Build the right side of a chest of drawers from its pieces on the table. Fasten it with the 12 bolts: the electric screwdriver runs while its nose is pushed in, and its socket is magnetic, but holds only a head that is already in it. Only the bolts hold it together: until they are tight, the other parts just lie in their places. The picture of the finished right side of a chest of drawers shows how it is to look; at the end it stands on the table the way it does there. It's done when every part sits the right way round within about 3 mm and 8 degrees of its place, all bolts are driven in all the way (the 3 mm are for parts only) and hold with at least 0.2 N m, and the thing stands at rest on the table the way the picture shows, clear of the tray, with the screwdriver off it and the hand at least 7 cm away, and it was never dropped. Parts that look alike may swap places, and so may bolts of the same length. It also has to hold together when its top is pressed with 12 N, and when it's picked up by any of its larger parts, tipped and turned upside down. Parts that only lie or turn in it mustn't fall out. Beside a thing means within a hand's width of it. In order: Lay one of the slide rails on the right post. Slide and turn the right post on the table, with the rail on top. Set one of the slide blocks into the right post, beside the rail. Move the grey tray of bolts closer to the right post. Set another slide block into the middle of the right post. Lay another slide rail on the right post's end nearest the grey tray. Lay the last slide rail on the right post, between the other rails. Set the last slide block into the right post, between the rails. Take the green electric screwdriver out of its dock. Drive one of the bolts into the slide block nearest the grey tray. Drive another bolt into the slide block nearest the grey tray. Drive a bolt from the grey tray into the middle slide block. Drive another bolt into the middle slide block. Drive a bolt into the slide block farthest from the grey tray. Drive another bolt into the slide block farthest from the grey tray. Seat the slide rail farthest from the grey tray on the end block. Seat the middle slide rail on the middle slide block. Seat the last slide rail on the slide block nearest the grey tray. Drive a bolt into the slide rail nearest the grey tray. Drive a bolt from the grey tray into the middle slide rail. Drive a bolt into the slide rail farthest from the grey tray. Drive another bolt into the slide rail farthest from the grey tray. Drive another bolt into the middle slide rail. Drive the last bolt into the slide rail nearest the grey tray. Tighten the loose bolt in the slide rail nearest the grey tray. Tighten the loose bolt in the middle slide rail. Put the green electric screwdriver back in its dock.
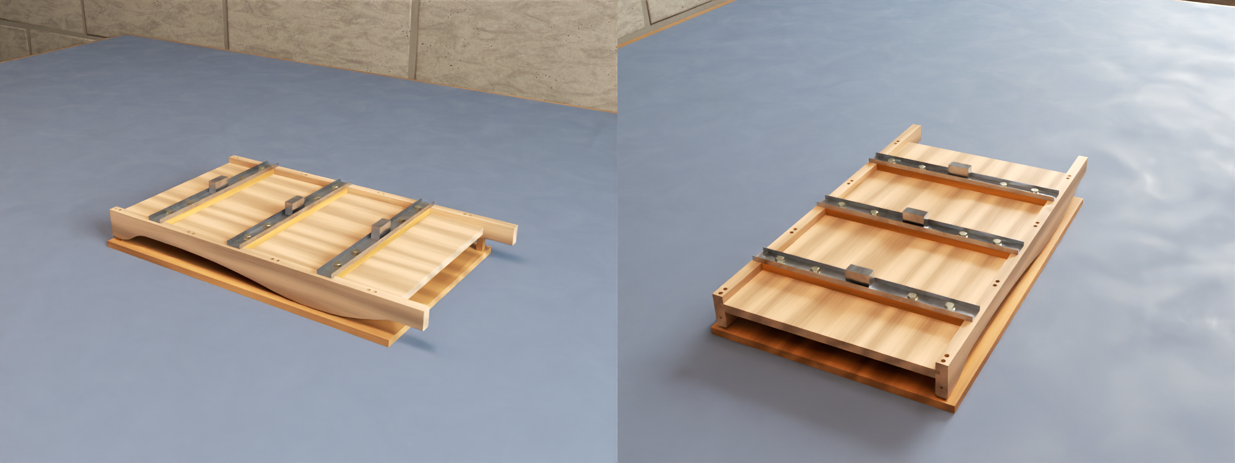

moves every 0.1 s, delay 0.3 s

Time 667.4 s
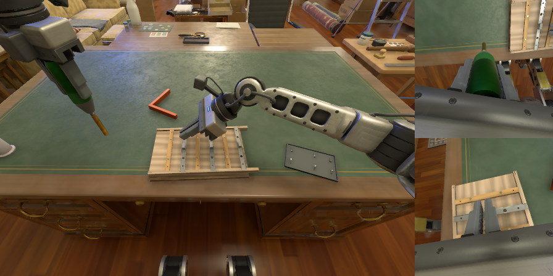C551 R483594329424564496494500600005e587561295 L433555323501600500595499470037e385516272 E500550

hold
hold
hold
hold
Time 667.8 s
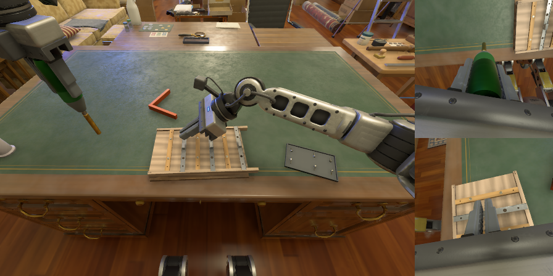C551 R483594329424564496494500600005e587561295 L429555324501600500595500470037e384517270 E500550

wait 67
R500500500500500500518
R500500500500499500500
R500499499501498499500
R499498499503495498500
R499498498504491496500
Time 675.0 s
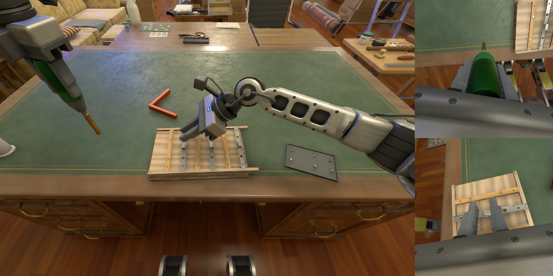C551 R483594329424564495494500600023e587561295 L429555324501600500595500470037e384517270 E500550

R499498498505488495500
R500498499507487494500
R500498499507485493500
R500498498507485493500
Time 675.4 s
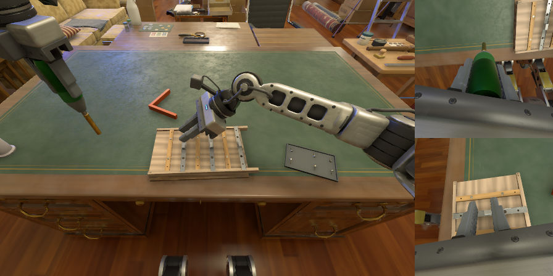C551 R483593328427568491484496599023e586560296 L429555324501600500595500470037e384517270 E500550

R499498499507485493500
R500498500507485493500
R500498499507485493500
R501498499508485494500
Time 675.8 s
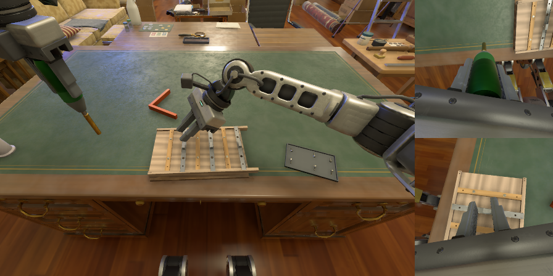C551 R483592328437576484462488592023e580556300 L429555324501600500595500470037e384517270 E500550

R501498499508485494500
R501498500507485493500
R500497500507485493500
R500497499507485493500
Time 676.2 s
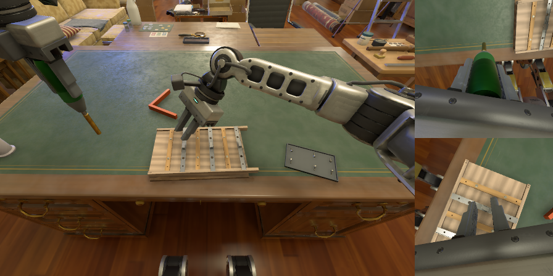C551 R483592328449584480441483579023e574551303 L429555324501600500595500470037e384517270 E500550

R500497499507485493500
R500498499507485493500
R501498500508486493500
R501497501508486494500
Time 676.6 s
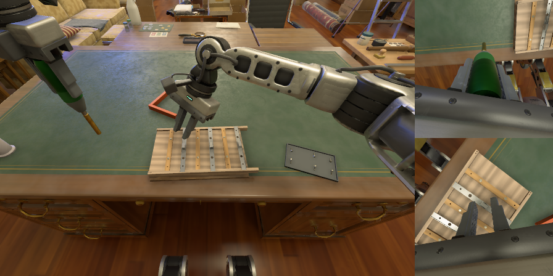C551 R483590327463591479423482561023e568546306 L429555324501600500595500470037e384517270 E500550

R500498501507485494500
R499498501507485493500
R499498501507485493500
R500497501507485493500
